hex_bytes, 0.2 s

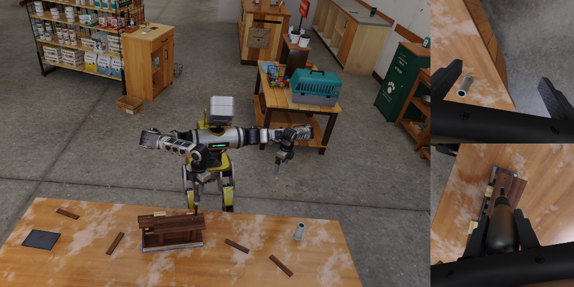R -5 996 1019, 0 100 0, 67 0 -74, 34. L 431 1046 1273, 1 100 0, 61 -1 79, 110. Base. Camera 1346, 4 58 81, 100 -8 0

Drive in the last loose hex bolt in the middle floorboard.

7E48037EF800800800C77800800800800800800000800800800
